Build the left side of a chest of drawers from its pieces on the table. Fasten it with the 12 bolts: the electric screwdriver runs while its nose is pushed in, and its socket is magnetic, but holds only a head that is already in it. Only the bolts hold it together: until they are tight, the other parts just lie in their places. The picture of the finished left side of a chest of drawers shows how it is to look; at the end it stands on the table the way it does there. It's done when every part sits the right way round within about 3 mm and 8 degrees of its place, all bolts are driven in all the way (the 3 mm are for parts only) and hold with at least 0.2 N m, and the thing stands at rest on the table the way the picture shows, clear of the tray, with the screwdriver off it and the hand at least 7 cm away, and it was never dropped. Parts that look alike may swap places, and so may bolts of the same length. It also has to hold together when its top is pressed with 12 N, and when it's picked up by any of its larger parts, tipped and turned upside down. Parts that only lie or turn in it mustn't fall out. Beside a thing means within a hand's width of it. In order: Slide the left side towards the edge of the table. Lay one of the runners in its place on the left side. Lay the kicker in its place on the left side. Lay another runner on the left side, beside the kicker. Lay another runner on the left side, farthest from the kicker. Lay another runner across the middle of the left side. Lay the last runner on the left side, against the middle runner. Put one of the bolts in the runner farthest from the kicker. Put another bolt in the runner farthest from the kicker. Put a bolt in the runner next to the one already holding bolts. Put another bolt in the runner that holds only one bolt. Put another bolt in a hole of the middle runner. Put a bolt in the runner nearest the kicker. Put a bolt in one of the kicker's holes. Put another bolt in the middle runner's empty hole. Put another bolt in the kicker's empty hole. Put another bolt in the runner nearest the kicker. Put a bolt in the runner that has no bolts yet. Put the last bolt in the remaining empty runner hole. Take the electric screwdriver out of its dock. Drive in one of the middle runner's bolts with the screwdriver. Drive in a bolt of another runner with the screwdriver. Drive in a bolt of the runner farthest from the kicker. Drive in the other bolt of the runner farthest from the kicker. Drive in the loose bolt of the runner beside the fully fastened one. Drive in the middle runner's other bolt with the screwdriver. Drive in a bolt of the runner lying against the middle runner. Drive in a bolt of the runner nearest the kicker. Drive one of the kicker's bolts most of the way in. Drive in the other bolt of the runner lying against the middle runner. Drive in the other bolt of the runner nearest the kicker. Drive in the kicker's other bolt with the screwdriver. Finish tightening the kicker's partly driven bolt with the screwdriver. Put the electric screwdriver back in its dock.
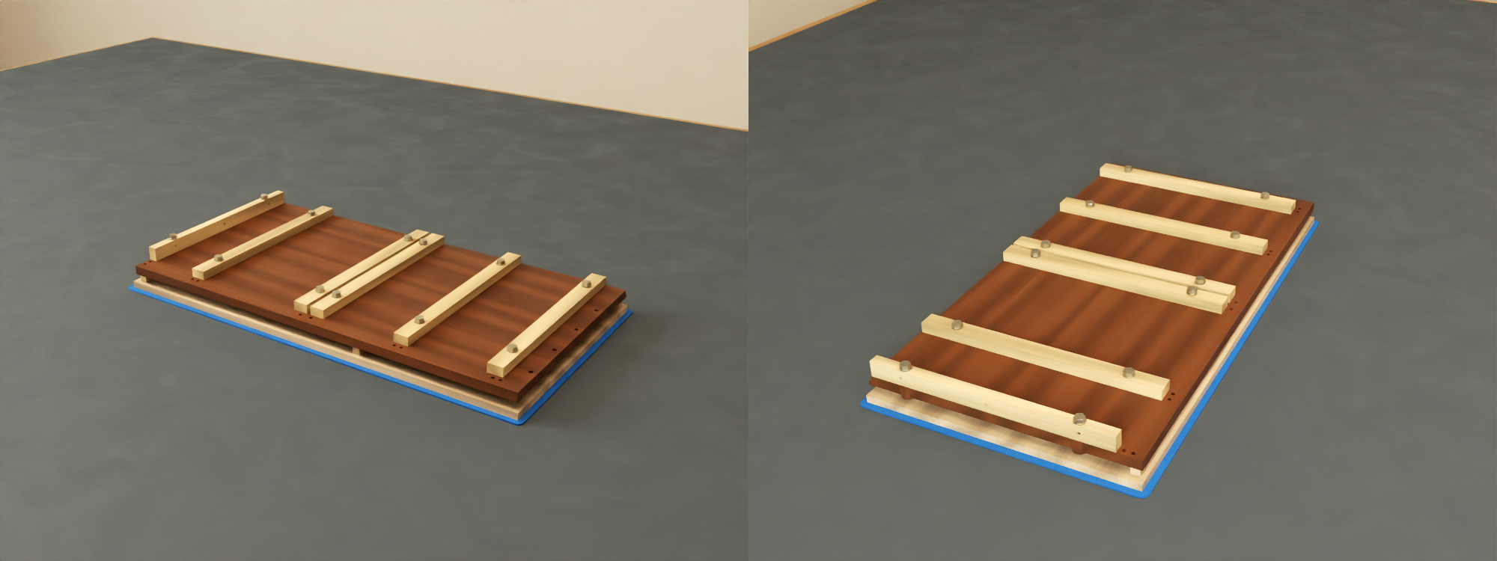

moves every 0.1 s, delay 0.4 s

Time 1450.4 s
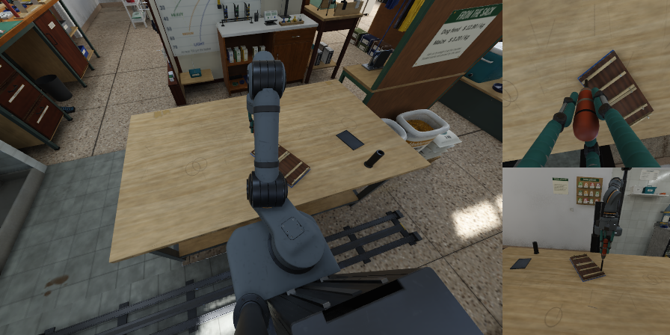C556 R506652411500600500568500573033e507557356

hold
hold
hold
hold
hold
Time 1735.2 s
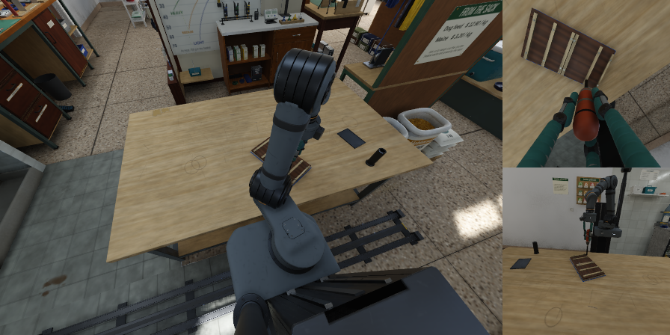C556 R546645368500600500594500535033e521540324

hold
hold
hold
hold
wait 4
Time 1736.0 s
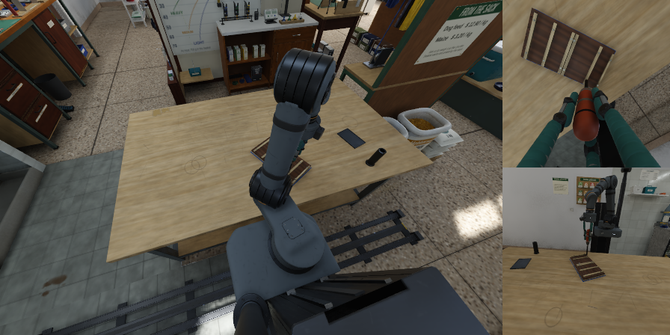C556 R546645368500600500594500535033e521540324

hold
hold
R499499499
hold
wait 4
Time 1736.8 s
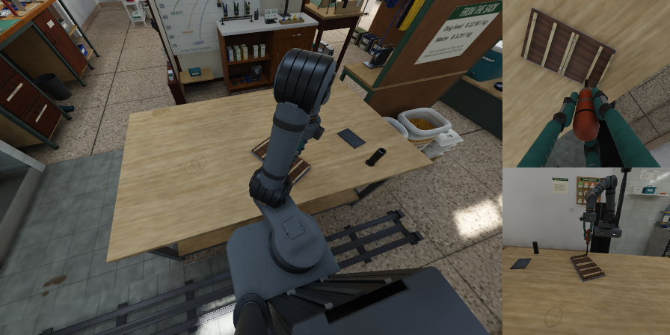C556 R546646368500600500594500535033e521540324

hold
hold
hold
hold
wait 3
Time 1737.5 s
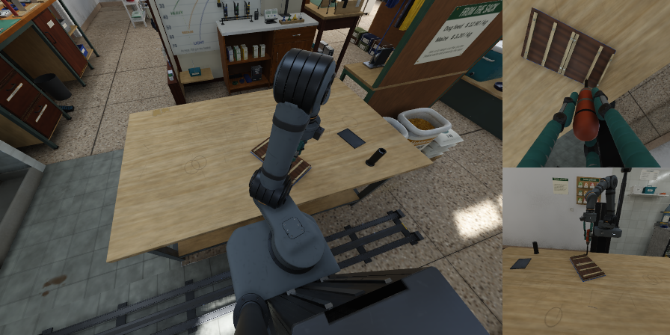C556 R546645368500600500594500535033e521540324

hold
hold
hold
hold
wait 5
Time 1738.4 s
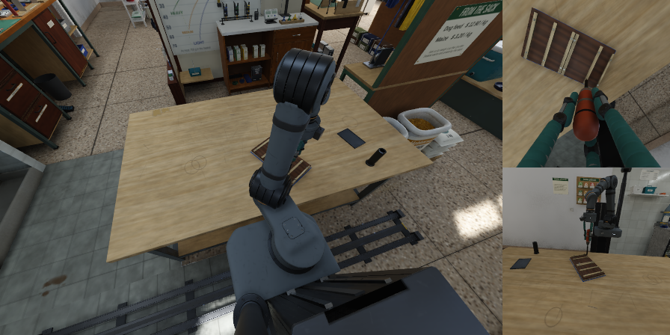C556 R546645368500600500594500535033e521540324

hold
hold
hold
hold
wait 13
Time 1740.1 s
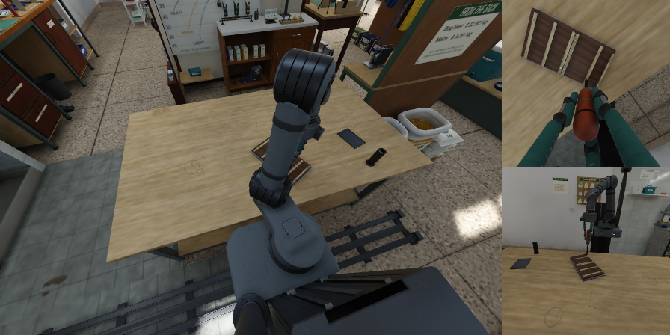C556 R546645368500600500594500535033e521540324

hold
hold
hold
hold
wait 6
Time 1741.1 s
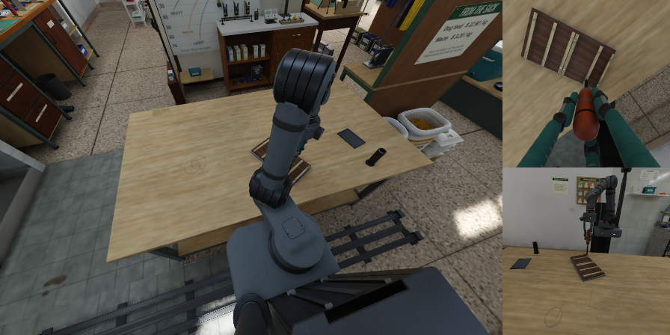C556 R546645368500600500594500535033e521540324

hold
hold
hold
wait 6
R500500500
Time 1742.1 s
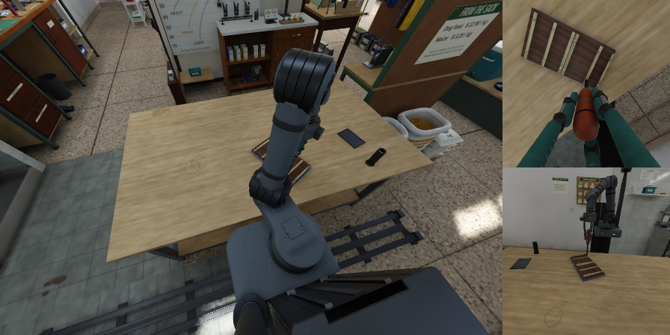C556 R546645368500600500594500535033e521540324

R500502500
R500505500e500505501
R500506500
R500505500e500507499
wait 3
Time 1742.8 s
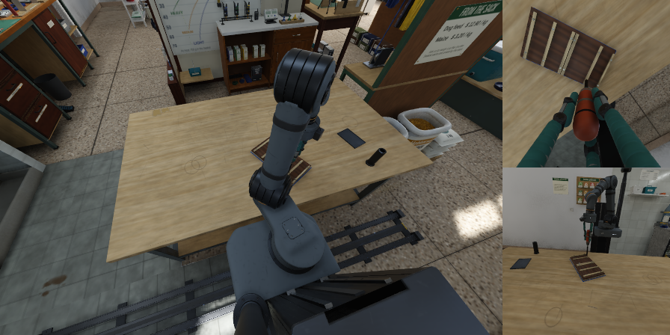C556 R546647368500600500594500535033e521541325

hold
hold
hold
hold
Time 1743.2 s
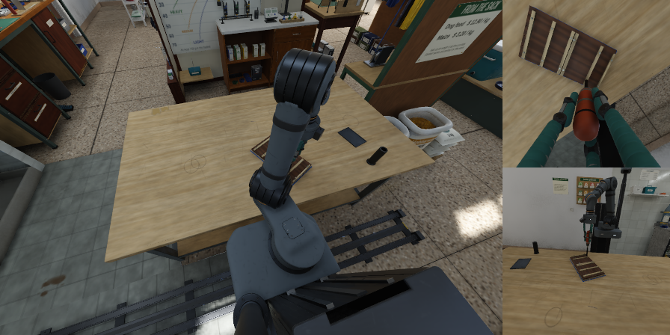C556 R546646368500600500594500535033e521540324

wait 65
R500501500
R500505500
R500508499
R500508500
R500505500
R500504500
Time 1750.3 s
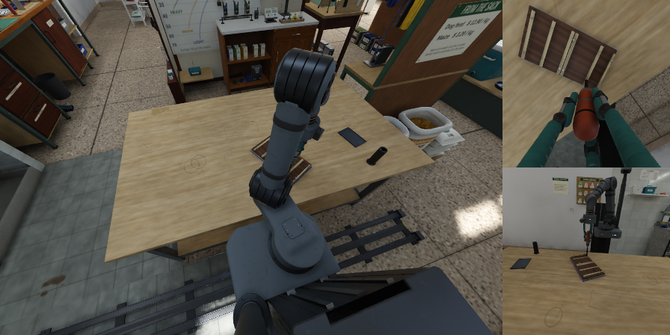C556 R546647368500600500594500535033e521541325

hold
hold
R500503500
hold
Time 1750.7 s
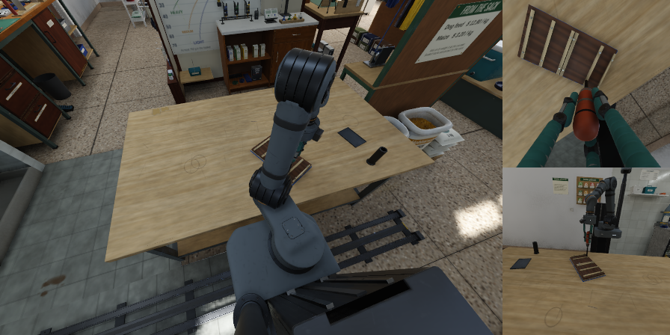C556 R546647368500600500594500535033e522541326

R500503500
R500504500
hold
hold
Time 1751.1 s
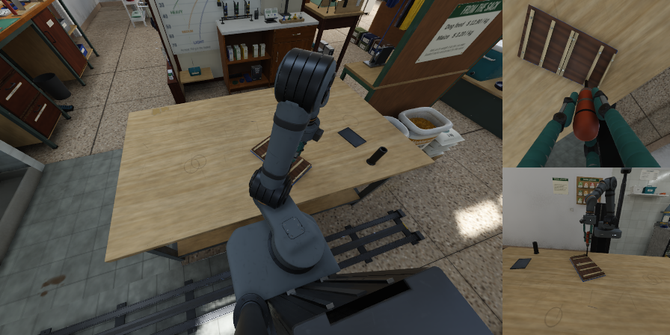C556 R546647368500600500594500535033e522541326

hold
hold
hold
R500504500
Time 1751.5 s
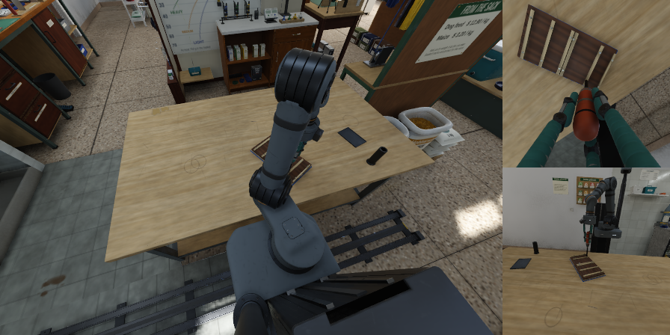C556 R546648368500600500594500535033e522541326

hold
hold
hold
hold
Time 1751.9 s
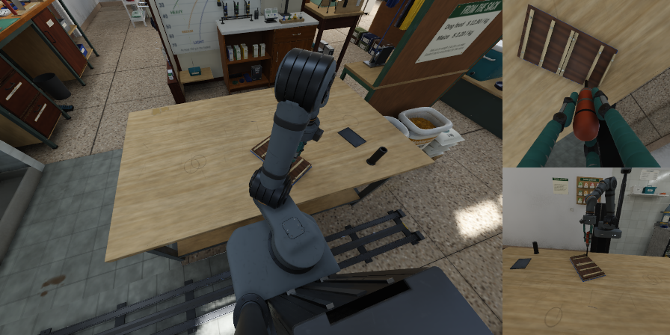C556 R546648368500600500594500535033e522541326

hold
R500504500
hold
hold
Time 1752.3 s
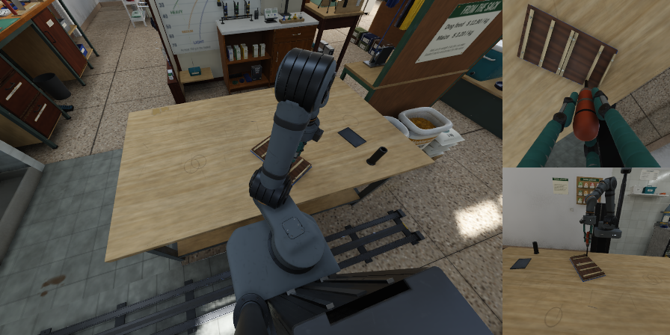C556 R546648368500600500594500535033e522541326

hold
hold
hold
R500504499
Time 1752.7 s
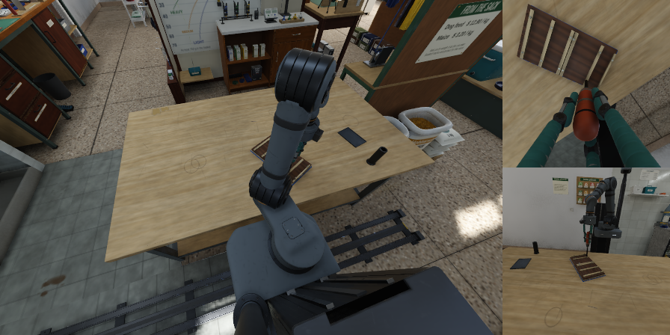C556 R546648368500600500594500535033e522541326

hold
hold
hold
hold
